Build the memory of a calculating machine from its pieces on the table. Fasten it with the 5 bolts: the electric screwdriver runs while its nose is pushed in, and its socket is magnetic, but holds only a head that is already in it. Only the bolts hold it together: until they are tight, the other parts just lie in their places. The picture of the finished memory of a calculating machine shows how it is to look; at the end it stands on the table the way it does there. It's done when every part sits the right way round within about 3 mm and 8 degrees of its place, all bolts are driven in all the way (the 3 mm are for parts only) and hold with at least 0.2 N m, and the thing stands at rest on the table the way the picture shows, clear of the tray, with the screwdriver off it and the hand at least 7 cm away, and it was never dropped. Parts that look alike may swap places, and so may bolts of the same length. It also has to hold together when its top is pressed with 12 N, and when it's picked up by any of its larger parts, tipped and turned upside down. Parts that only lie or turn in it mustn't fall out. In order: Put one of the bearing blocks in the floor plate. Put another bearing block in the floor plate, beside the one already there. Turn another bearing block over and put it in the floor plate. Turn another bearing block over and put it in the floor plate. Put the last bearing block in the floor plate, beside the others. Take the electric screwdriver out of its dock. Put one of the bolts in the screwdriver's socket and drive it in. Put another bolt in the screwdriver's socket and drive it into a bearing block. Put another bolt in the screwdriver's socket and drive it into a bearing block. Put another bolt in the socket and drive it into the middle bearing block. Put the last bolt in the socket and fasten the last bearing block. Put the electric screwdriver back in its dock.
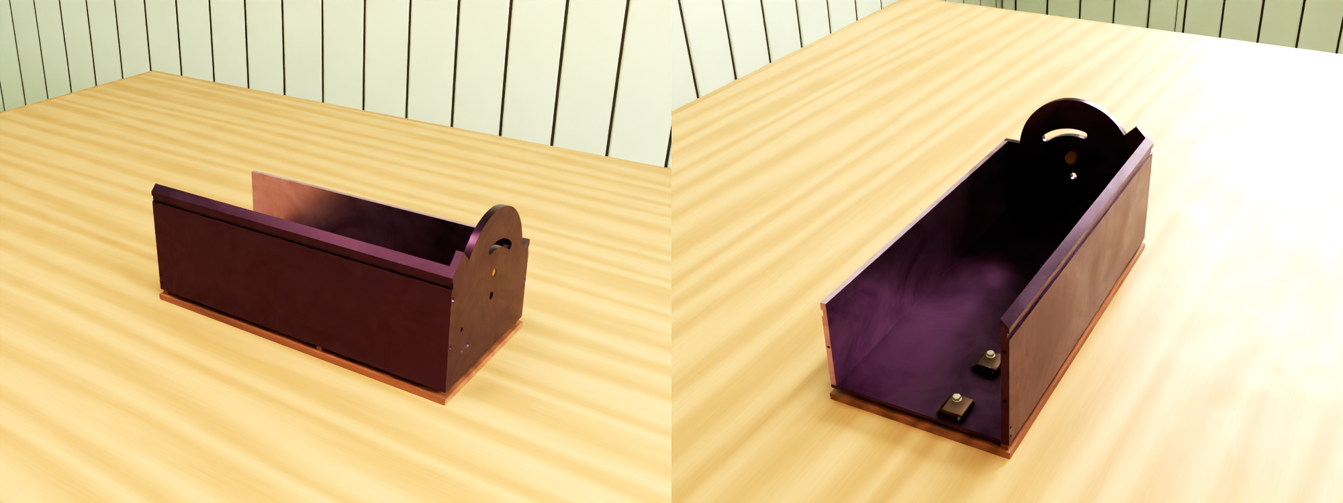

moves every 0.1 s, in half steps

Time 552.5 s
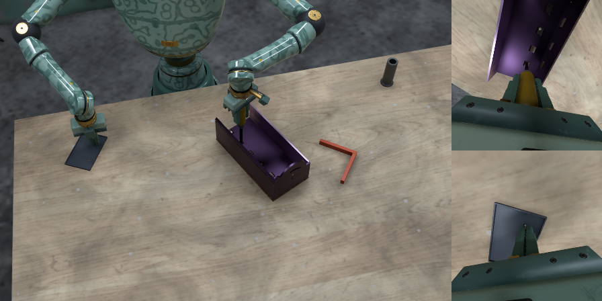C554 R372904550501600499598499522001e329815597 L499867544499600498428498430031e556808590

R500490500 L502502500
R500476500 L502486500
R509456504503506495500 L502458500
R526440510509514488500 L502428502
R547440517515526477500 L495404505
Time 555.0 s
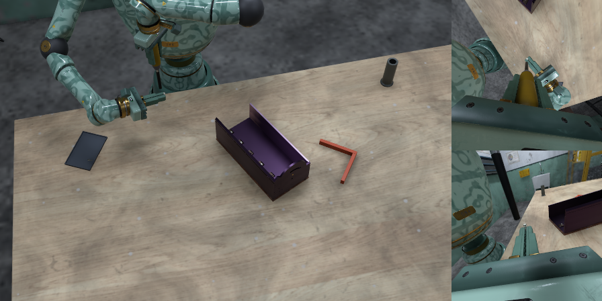C554 R437865569588517544544499410001e345837600 L433823570500600499453499412031e506770565

hold
hold
hold
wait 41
L505504497
L512512494
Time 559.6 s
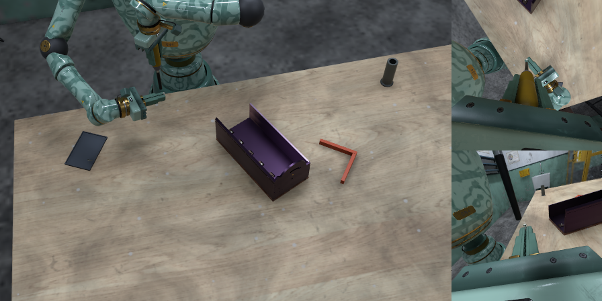C554 R436865569588517544544499410001e345837600 L434823569500600499453499412031e506770565

L513518495
L509518498
L504512501
L502506502
L502504502e500514498
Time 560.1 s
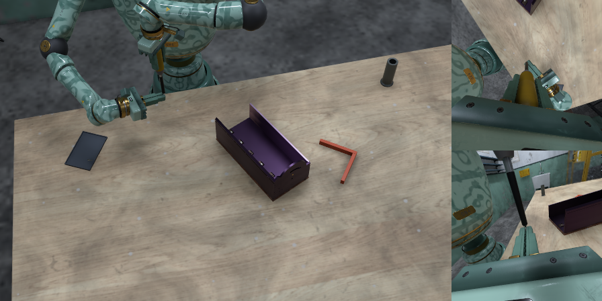C554 R436865569588517544544499410001e345837600 L435827569500600499453499412031e508773564

L500504500
L500504500
hold
hold
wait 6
L502500500
